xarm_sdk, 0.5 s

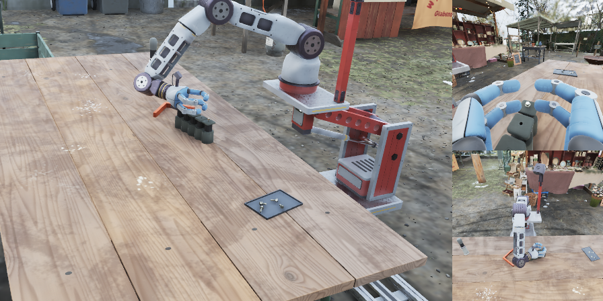R 808 166 894, -57 81 -9, 82 58 1, 20, tips 18 -18 130, 18 18 130, -18 18 130, -18 -18 130. Base. Camera 1541 1689 1544, -43 -79 -44, -89 45 7
arm.set_servo_cartesian([808.3, 166.5, 894.1, 173.8, -84.6, 131.5])
arm.set_gripper_position(134)
arm.move_thumb(18.4, -17.7, 130.4)
arm.move_index(18.4, 18.2, 130.4)
arm.move_middle(-18.4, 18.1, 130.4)
arm.move_ring(-18.4, -18.0, 130.4)
base.move(0.0, 0.0, 0.0)

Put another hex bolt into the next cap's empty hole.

arm.set_servo_cartesian([809.1, 165.5, 911.5, 173.9, -84.6, 131.4])
arm.set_gripper_position(133)
arm.move_thumb(18.4, -17.5, 130.5)
arm.move_index(18.4, 17.8, 130.4)
arm.move_middle(-18.4, 17.6, 130.4)
arm.move_ring(-18.4, -18.6, 130.8)
base.move(0.0, -0.2, 0.0)
